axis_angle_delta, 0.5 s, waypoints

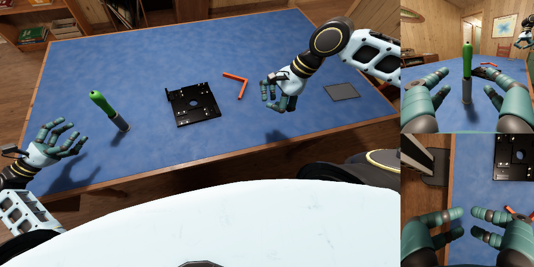R 366 -303 951, -3 26 -97, 99 11 0, 9, tips 19 -13 109, 19 13 109, -19 13 109, -19 -13 109. L 428 338 927, 62 -78 4, -78 -63 0, 64, tips 18 40 131, 19 -40 131, -19 -40 131, -19 40 131. Base. Camera 113 -14 1369, 43 -10 -90, -22 -97 0

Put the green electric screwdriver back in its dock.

done
